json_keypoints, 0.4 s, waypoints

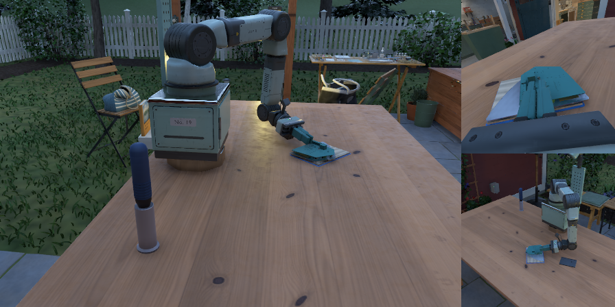R 375 131 807, 65 -73 -23, -75 -67 1, 6. Camera 261 -1102 1241, -12 92 -38, 99 13 0
{"arm": {"points": [297.2, 218.3, 834.0, 384.6, 139.7, 806.5, 365.2, 122.3, 806.7]}}

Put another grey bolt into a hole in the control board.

{"arm": {"points": [297.2, 218.3, 834.0, 388.6, 143.3, 806.5, 361.1, 118.7, 806.8]}}
